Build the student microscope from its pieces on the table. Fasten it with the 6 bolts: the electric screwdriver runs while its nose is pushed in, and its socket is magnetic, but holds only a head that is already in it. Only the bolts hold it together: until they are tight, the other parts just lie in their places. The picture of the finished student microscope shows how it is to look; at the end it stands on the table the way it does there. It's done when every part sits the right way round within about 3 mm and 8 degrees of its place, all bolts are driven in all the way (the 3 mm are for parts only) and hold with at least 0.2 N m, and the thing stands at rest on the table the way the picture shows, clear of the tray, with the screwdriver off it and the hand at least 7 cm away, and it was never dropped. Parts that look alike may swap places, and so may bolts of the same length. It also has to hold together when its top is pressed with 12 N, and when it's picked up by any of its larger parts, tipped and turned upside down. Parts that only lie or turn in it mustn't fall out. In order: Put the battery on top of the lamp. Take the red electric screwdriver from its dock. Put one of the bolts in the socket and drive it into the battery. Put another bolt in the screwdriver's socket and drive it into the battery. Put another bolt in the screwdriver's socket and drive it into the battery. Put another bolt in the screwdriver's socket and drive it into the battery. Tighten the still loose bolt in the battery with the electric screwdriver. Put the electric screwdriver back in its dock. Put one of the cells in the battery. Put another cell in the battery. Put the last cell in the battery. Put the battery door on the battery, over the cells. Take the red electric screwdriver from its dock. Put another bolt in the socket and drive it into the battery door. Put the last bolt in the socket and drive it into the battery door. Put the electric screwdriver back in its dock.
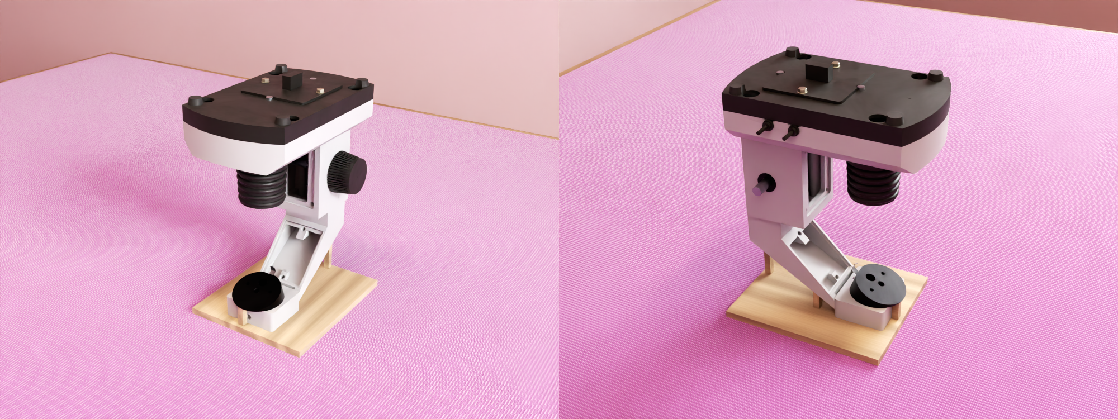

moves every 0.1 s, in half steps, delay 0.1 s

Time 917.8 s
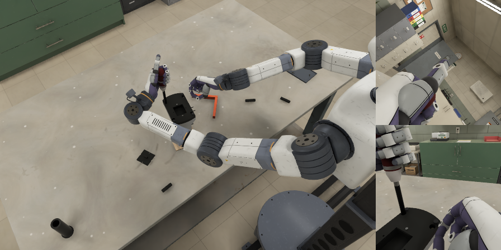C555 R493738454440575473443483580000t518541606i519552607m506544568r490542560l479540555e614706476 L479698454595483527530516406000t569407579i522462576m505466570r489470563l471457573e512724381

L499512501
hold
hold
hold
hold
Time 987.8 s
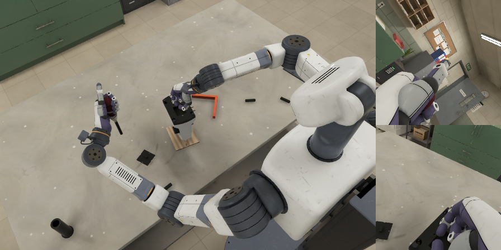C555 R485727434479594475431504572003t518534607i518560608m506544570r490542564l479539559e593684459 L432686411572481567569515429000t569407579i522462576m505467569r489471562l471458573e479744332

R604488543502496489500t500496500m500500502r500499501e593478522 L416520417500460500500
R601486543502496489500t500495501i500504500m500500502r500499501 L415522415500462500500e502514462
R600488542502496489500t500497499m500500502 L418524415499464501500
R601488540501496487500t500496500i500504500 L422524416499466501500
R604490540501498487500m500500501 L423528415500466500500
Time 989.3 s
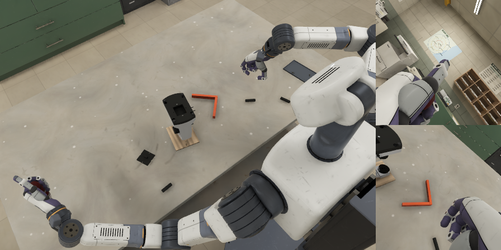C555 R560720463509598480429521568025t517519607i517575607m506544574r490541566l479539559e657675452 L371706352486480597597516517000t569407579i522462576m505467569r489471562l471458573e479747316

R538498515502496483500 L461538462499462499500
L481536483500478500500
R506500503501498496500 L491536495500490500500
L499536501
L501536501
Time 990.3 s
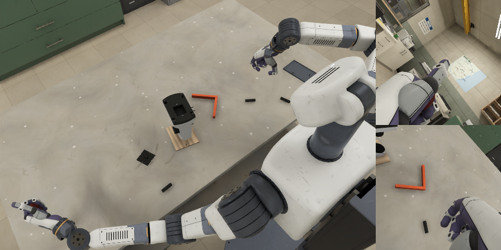C555 R567719466519597482430526566025t517519607i517575607m506544574r490541566l479539559e658675452 L363727345465481592591515538000t569407579i522462576m505467569r489471562l471458573e482749322

L501564501
L503556500
L501542499
L500524500
L500508500
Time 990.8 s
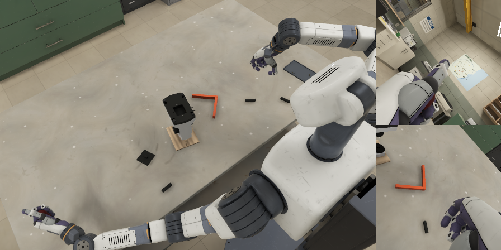C555 R567719466519597482430526566025t517519607i517575607m506544574r490541566l479539559e658675452 L363740345465481592591515538000t569407579i522462576m505467569r489471562l471458573e482748323

hold
hold
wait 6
L500502500
L500504500
L500504500
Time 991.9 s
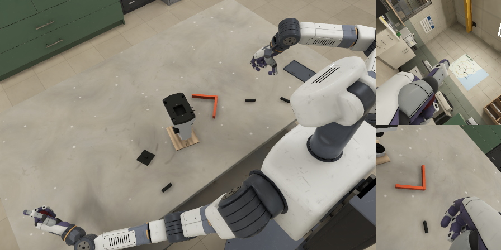C555 R567719466519597482430526566025t517519607i517575607m506544574r490541566l479539559e658675452 L363741345465481592591515538000t569407579i522462576m505467569r489471562l471458573e482748323

L500504500
L500506500
L500506500
L500506500
L501508501
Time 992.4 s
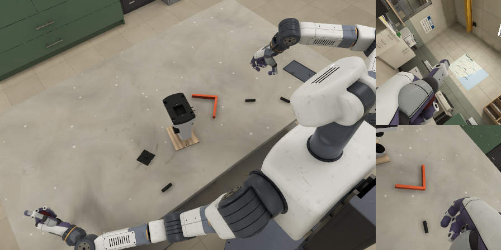C555 R567719466519597482430526566025t517519607i517575607m506544574r490541566l479539559e658675452 L363742345465481592591515538000t569407579i522462576m505467569r489471562l471458573e481748323

L500508500
L500508500
L500506497
L500498500
hold
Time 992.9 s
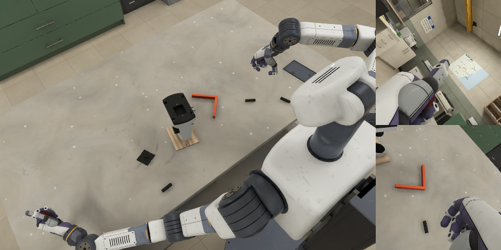C555 R567719466519597482430526566025t517519607i517575607m506544574r490541566l479539559e658675452 L363744345465481592591515538000t569407579i522462576m505467569r489471562l471458573e481748324

hold
hold
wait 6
Lt498499501m500499495r500499496
L500500497i500498501m500497501r500497502l500499501
Li500486515m500485523r500486524l500493507
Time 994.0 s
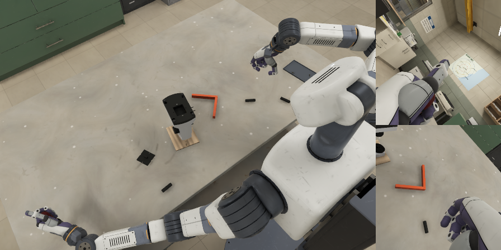C555 R567719466519597482430526566025t517519607i517575607m506544574r490541566l479539559e658675452 L363743345465481592591515538000t571408579i522462576m505467569r489471562l471458573e481748324

Li501470526m500461538r499462540l498480516
Lt495498500i501462524m500457535r498457537l498480514
Lt496498500i500471514m500467519r498465520l498485509
Li501485505m500481506r499484506l498492504
Li501495501m500491502r499492501l499494502
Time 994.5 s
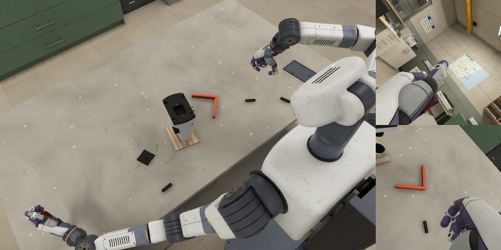C555 R567719466519597482430526566025t517519607i517575607m506544574r490541566l479539559e658675452 L363743345465481592591515538000t565405580i522423604m505423610r487427605l470436590e481748323

Li501498500l499496501
Lr500497500
hold
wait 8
L500500497
L496500486
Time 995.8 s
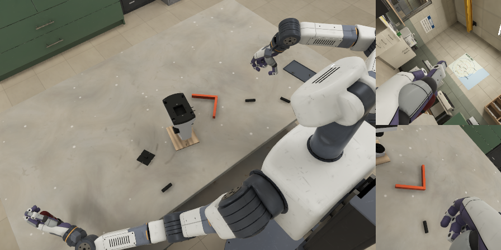C555 R567719466519597482430526566025t517519607i517575607m506544574r490541566l479539559e658675452 L363743345465481592591515538000t564405580i523420605m505416611r487421606l468431591e481748323

L494502471
L491502457
L490504445
L487504437
L488506438
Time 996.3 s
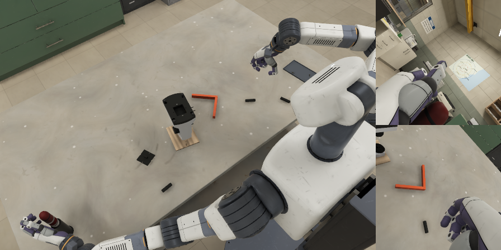C555 R567719466519597482430526566025t517519607i517575607m506544574r490541566l479539559e658675452 L361744335465481592591515538000t564405580i523420605m505416611r487421606l468431591e478747317

L489504447
L494502465
L496500483
hold
hold
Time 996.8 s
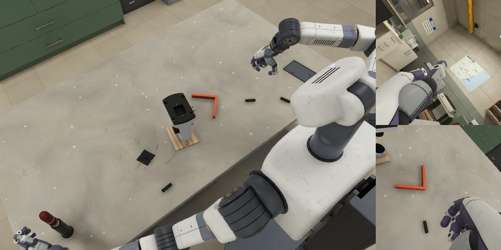C555 R567719466519597482430526566025t517519607i517575607m506544574r490541566l479539559e658675452 L359745327465481592591515538000t564405580i523420605m505416611r487421606l468431591e476745312

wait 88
Rt500502500i500498501
Rt500505500i500495501
Ri500495500
Ri500495500
hold
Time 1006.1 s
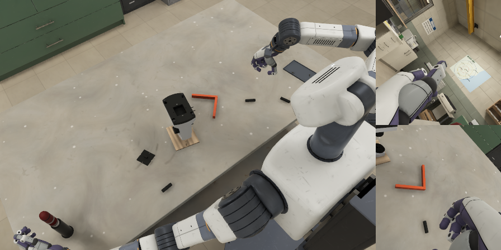C555 R567719466519597482430526566018t517524607i517569608m506544574r490541566l479539559e658675452 L359745327465481592591515538000t564405580i523420605m505416611r487421606l468431591e476745312

Rt500502500i500498500
Rt500500499
Rt500502499i501495498m500500499r500500499l500500499
Rt501506498i502492497m500500497r500500497l500500497
Rt500499500i500501500m500500499r500499500l500500499
Rt500500501m500500501r500500502l500500501
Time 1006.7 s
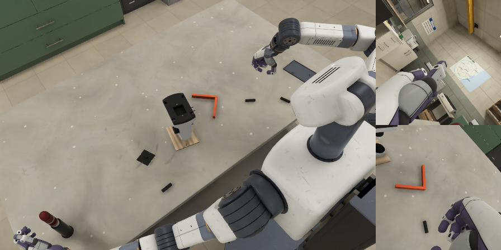C555 R567719466519597482430526566010t517528605i518563606m506543572r490540564l479539558e658675452 L359745327465481592591515538000t564405580i523420605m505416611r487421606l468431591e476745312

Rt500498501r500500502
hold
Rm500500501
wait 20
R500500500500494500500 L502500491496502502500
R501502501500484503500 L507500480490506505500
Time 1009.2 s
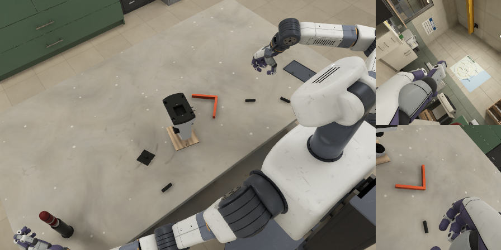C555 R567719466519597482429526565014t517526606i517568608m506543574r490540566l478539559e658675452 L359745327465482592591516538000t564405580i523420605m505416611r487421606l468431591e475745312

R507510504500470506500 L524494465479512508500
R516524506498456509500 L551488455468518512500
R527540511499446510500 L579476458460520512500
R541556521498440511500 L599468471457522512500
R551570530499438513500 L607462492458522511500
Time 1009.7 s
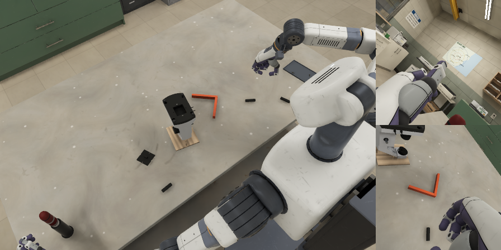C555 R571726468518598489409521535014t517526606i517568608m506543574r490540566l478539559e665678447 L373742318478504598593531519000t564404580i523419605m505416611r487421606l468431591e484750299

R557584535498438511500 L608462511459522509500
R559594537499440510500 L605462527461522508500
R560596535501442511500 L601462543461524508500
R561594534501444511500 L595464553462524506500
R563594532501446511500 L590464562461524505500
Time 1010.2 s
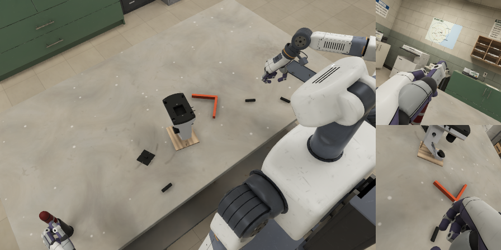C555 R585747477513599495401512488014t517526606i517568608m506543574r490540566l478539559e670682443 L399734325494536593592539490000t564404580i523419605m505416611r487421606l468431591e499754286

R561596531500446508500 L583464569459522506500
R560598529500444508500e475524515 L575462575458524505500
R558600531500442508500 L569464581455526505500
R557600532501440511500 L564464587452530505500
R551594527501438511500 L555470582451530504500
